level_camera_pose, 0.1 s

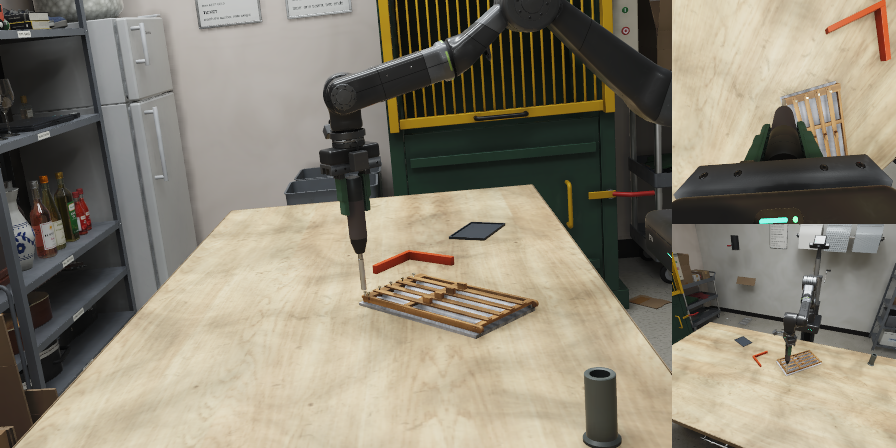R 1 348 1564, 0 100 0, 88 0 48, 36. Base. Camera 1312, -3 24 97, 99 11 0
R500587641500600500588500548036 B500500500

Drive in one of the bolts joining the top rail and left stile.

R500587641501600500588499548026
